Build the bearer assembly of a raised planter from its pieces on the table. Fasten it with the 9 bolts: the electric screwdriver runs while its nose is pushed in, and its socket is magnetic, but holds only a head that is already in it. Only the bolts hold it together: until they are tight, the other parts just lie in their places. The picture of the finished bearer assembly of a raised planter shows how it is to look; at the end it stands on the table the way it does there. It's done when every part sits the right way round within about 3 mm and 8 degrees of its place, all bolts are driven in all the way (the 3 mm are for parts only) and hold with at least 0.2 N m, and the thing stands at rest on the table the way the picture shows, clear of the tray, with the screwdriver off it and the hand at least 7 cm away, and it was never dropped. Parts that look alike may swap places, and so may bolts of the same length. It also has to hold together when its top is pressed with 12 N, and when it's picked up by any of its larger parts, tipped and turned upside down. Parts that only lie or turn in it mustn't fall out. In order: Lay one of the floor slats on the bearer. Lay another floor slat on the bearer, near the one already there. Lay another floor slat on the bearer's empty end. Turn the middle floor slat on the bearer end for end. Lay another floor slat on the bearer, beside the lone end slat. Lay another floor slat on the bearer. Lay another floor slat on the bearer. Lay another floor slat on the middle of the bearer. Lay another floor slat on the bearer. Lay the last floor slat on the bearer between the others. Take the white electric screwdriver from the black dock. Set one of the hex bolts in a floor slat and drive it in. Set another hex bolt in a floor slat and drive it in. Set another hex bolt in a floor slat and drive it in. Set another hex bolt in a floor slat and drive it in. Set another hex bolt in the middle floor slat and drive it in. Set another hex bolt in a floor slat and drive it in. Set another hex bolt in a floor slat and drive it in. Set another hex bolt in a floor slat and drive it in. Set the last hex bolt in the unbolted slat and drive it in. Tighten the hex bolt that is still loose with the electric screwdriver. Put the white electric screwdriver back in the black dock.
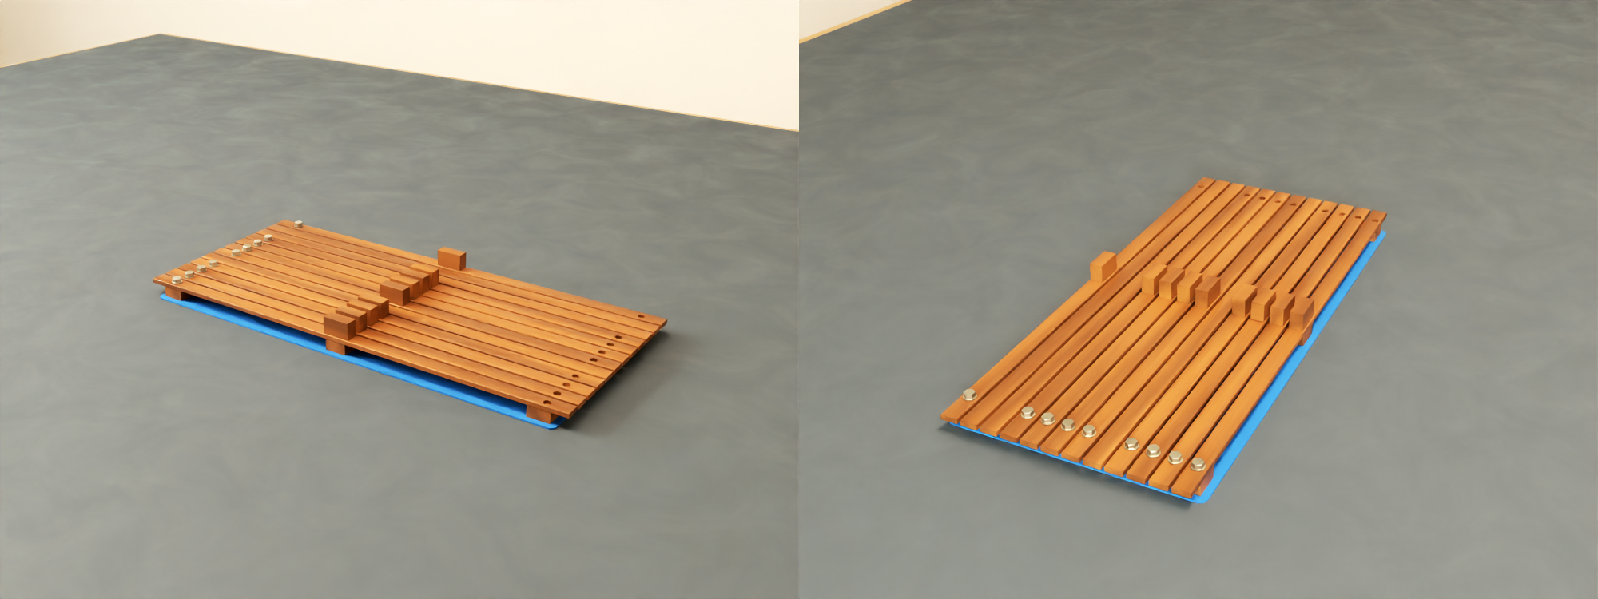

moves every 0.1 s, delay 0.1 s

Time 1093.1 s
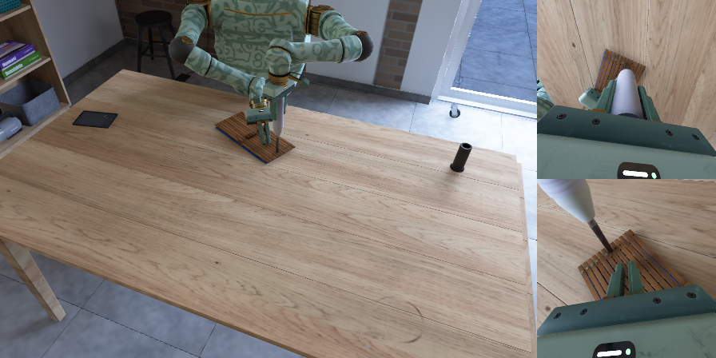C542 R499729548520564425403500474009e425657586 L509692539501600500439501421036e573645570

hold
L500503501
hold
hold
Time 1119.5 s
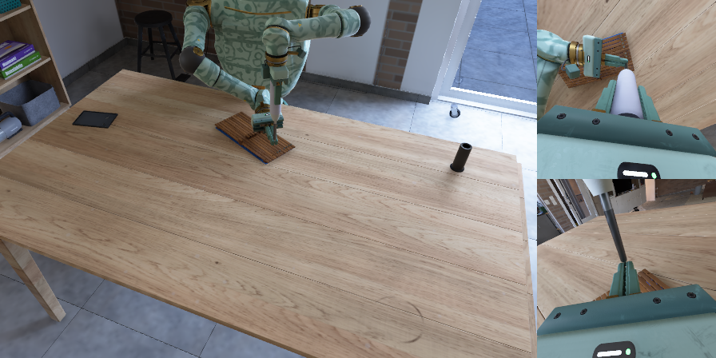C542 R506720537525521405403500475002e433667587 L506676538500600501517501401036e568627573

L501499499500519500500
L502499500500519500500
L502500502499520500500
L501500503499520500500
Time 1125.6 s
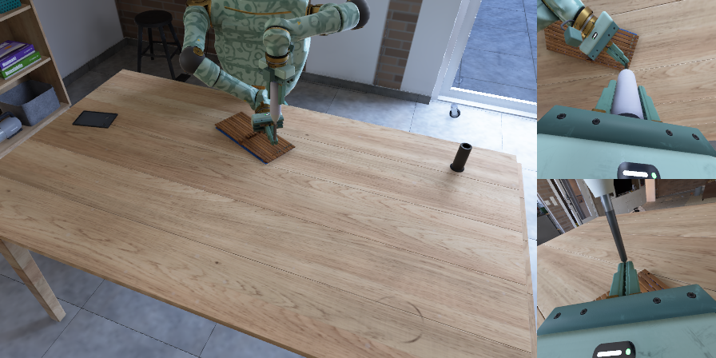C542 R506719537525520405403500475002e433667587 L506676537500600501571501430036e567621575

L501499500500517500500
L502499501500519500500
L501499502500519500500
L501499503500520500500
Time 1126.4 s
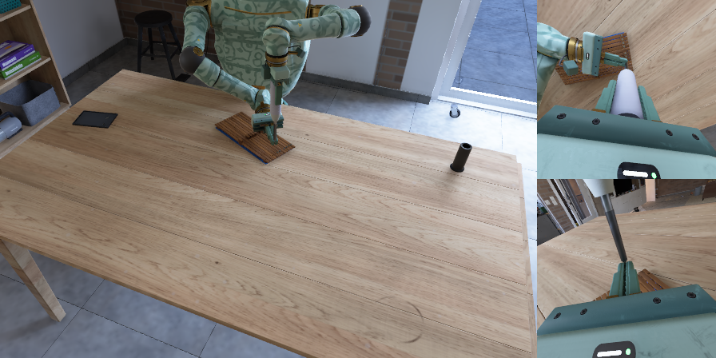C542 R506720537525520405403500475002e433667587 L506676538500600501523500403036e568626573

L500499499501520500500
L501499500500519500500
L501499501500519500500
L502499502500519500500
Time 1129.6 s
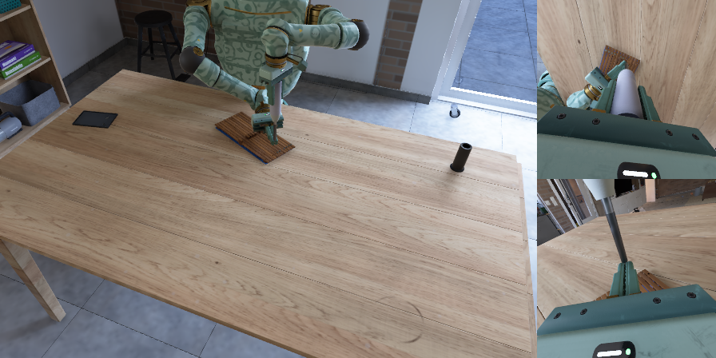C542 R506719537525520405403500475001e433667587 L506676537501600501439501421036e568635570

R500500501500500500515
R500500501500500500508
hold
hold
R500499503
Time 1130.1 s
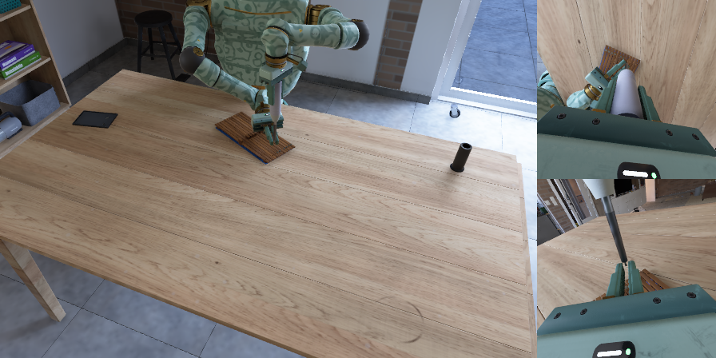C542 R506720537525520405403500475009e433667587 L506676537501600501439501421036e568635570

R498499509
R495500514502500501500
R493504515508500502500
R491506512513500503500
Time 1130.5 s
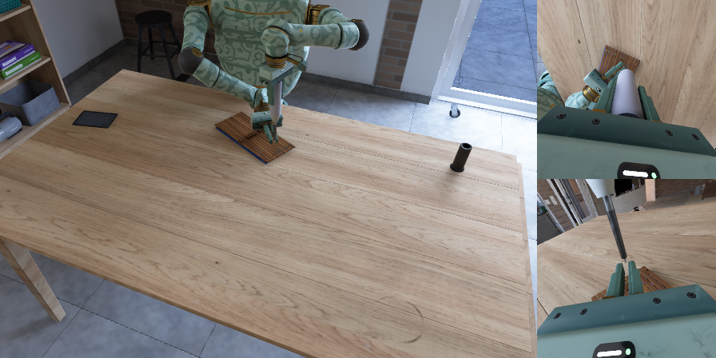C542 R504720541525523406403500475009e430667587 L506676537501600501439501421036e568635570

R490508509516500504500
R490508506517500504500 L501499501
R490509505517500504500 L501504501
R490509505517500504500e495479499 L500509501
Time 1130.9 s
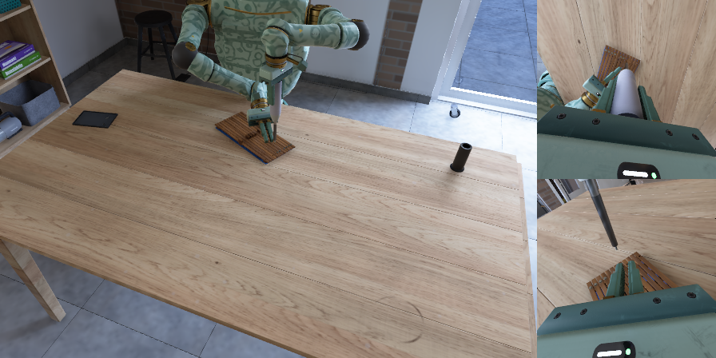C542 R500724544523545414403500475009e426659586 L506677537501600501439501421036e569636570

R490509505516500504500 L500513501
R493508505513500503500 L501514501
R497508504507500502500 L501514501
R499507502 L501513501
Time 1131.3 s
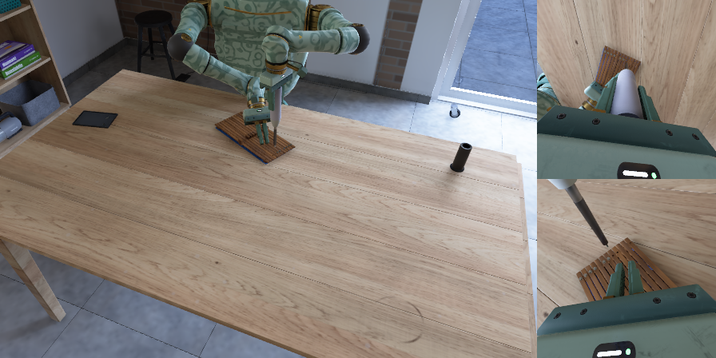C542 R497728546520563425403500474009e425654586 L507683537500600501439501421036e570640570

R500504501501500500500 L501510501
L500506501
L500502501
hold
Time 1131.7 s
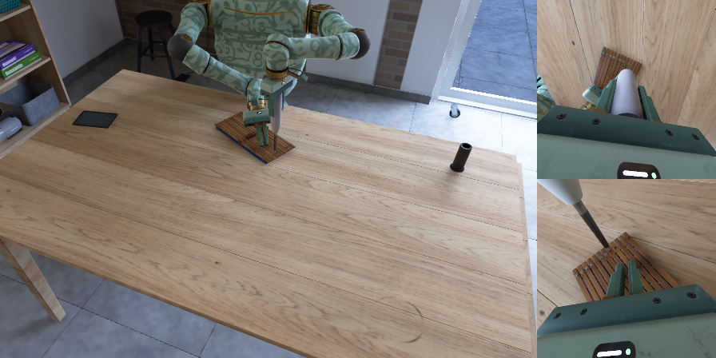C542 R497730546520564426403500474009e425655586 L507688537501600501439501421036e570643569

L500498501
hold
hold
hold
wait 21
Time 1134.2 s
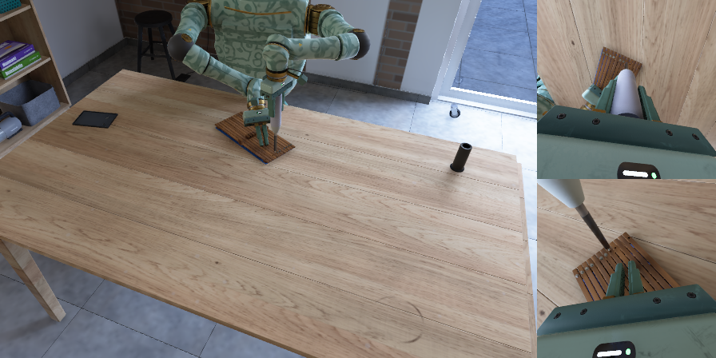C542 R497730546520564426403500474009e425655586 L507688537501600501439501421036e570643569

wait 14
L500500501
L500502500
L501502500
L501501500
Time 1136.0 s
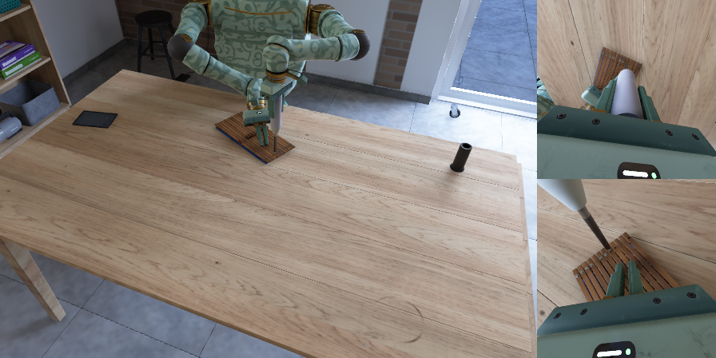C542 R497730546520564426403500474009e425655586 L507689537501600501439501421036e570644569

L500500501
L499500501
hold
L500498501
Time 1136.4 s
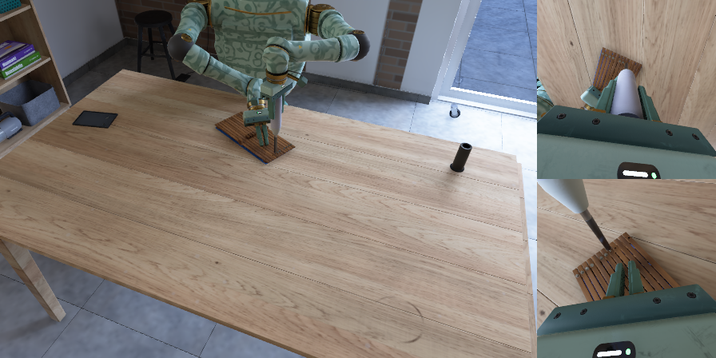C542 R497729546520564426403500474009e425655586 L507690537501600501439501421036e570644569

hold
hold
hold
hold
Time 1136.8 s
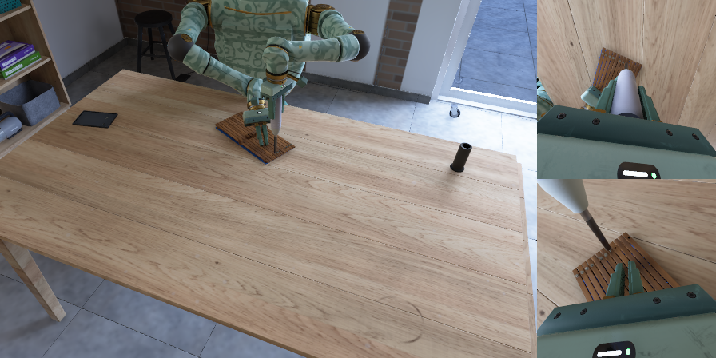C542 R497730546520564426403500474009e425655586 L507690537501600501439501421036e570644569

hold
hold
hold
hold
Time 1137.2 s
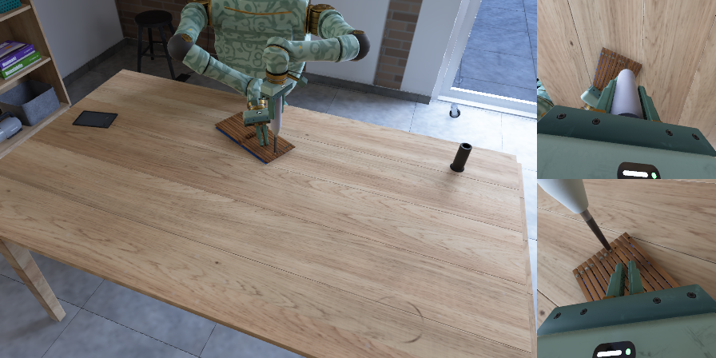C542 R497730546520564426403500474009e425655586 L507690537501600501439501421036e570644569

hold
hold
hold
hold
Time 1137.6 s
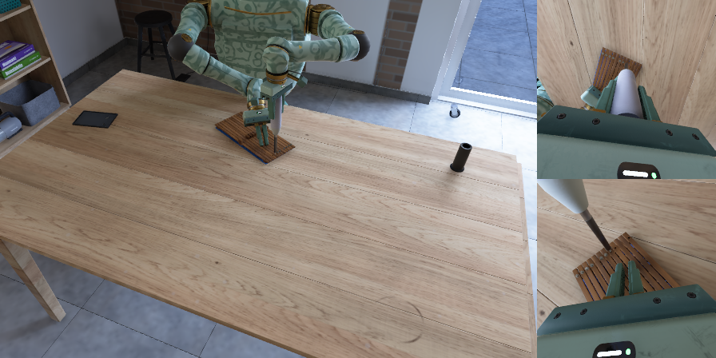C542 R497730546520564426403500474009e425655586 L507690537501600501439501421036e570644569

hold
hold
hold
hold
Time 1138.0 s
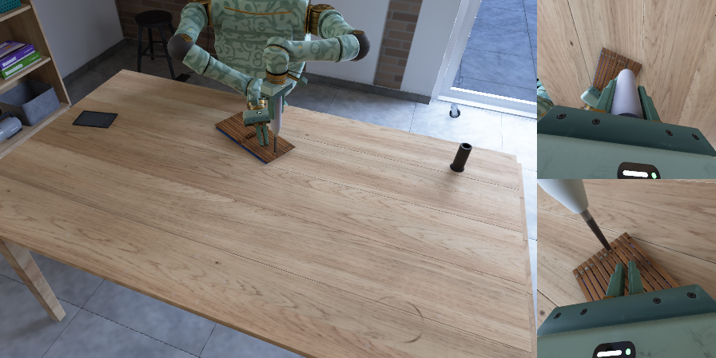C542 R497730546520564426403500474009e425655586 L507690537501600501439501421036e570644569

hold
hold
hold
hold
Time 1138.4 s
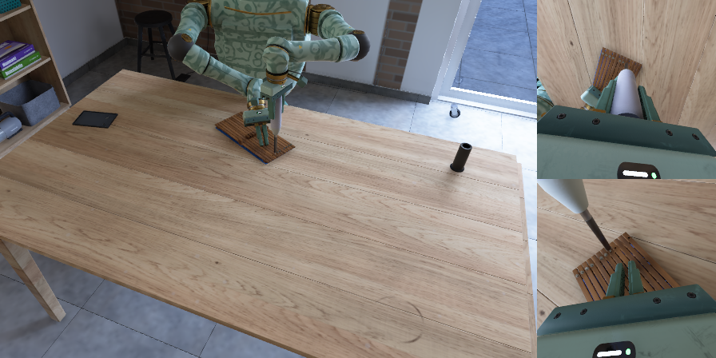C542 R497730546520564426403500474009e425655586 L507690537501600501439501421036e570644569

hold
hold
hold
L500497501
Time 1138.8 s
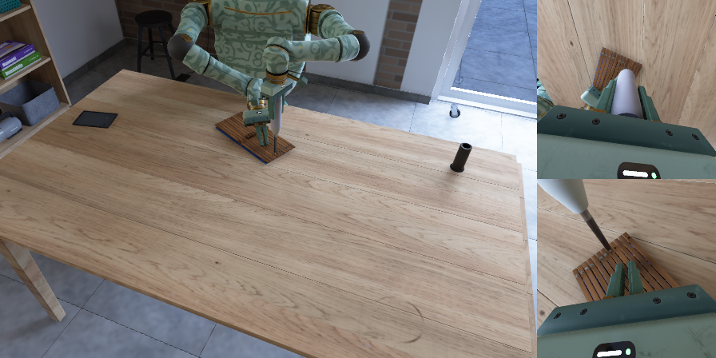C542 R497730546520564426403500474009e425655586 L507690537501600501439501421036e570644569

hold
L499498501
L499499501
L500500501
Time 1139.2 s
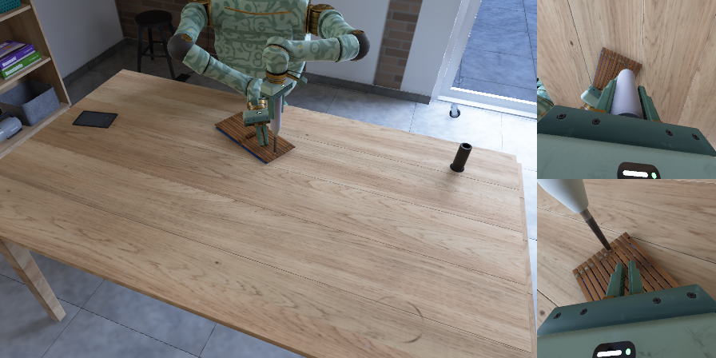C542 R497730546520564426403500474009e425655586 L507689537501600501439501421036e570644569

L500500501
L500500501
L500500501
L500500501
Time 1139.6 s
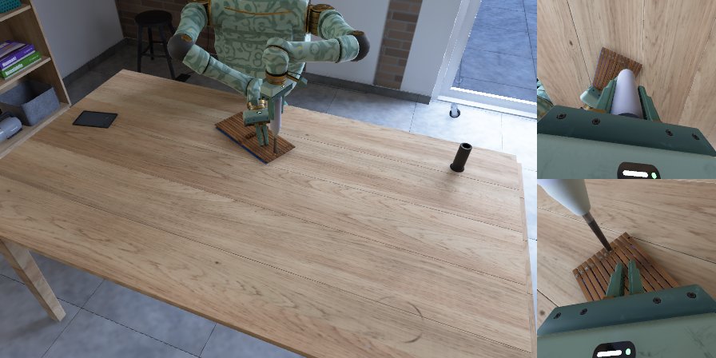C542 R497730546520564426403500474009e425655586 L507690537501600501439501421036e570645569

hold
L500499501
L500500501
L501500501
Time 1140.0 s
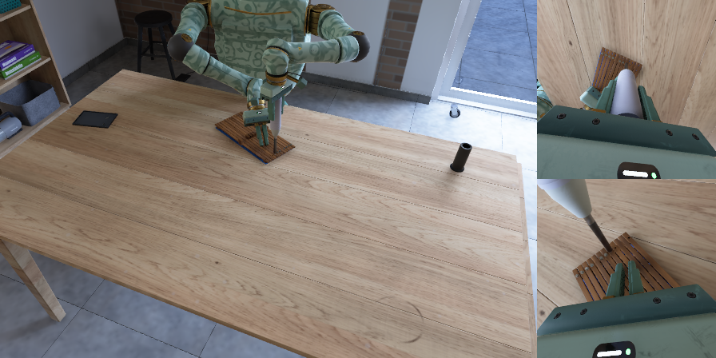C542 R497729546520564426403500474009e425655586 L507691537501600501439501421036e570645569

L500498501
hold
hold
hold
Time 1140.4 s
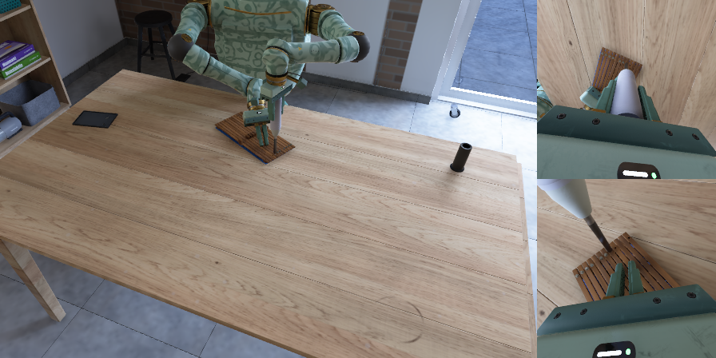C542 R497730546520564426403500474009e425655586 L507691537501600501439501421036e570645569

hold
hold
hold
hold
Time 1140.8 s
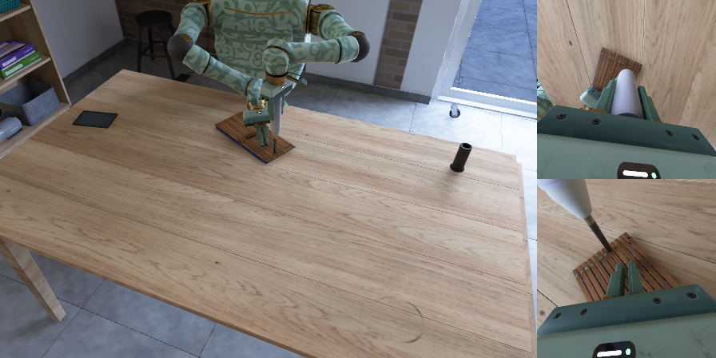C542 R497730546520564426403500474009e425655586 L507691537501600501439501421036e570645569

hold
hold
hold
L501499501
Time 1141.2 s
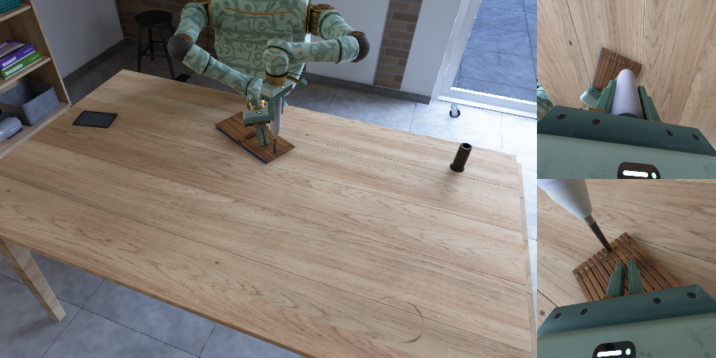C542 R497730546520564426403500474009e425655586 L507691537501600501439501421036e570645569

L501500501
hold
L500501500
hold
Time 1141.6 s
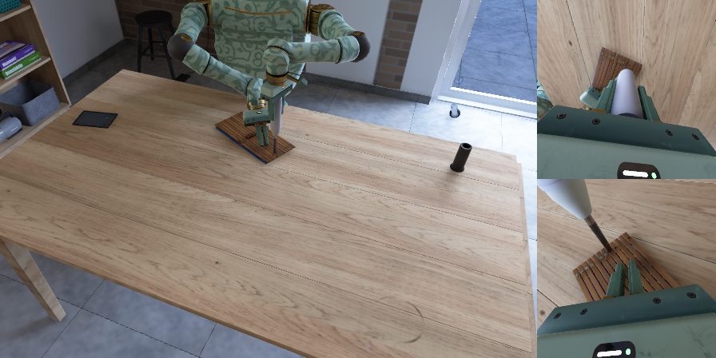C542 R497729546520564426403500474009e425655586 L507691537500600501439501421036e571645569

hold
L500501501
hold
L500502500
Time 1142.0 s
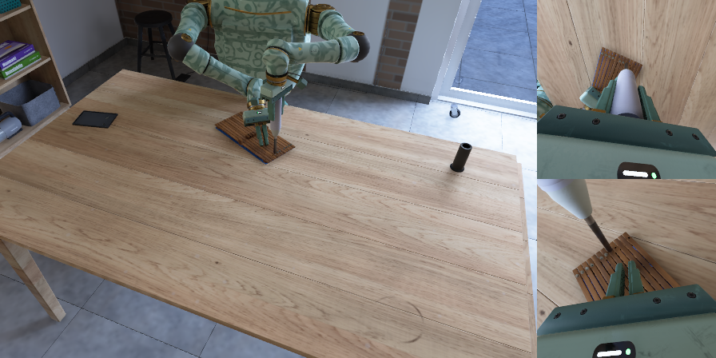C542 R497729546520564426403500474009e425655586 L507691537500600501439501421036e570645569

hold
hold
hold
hold
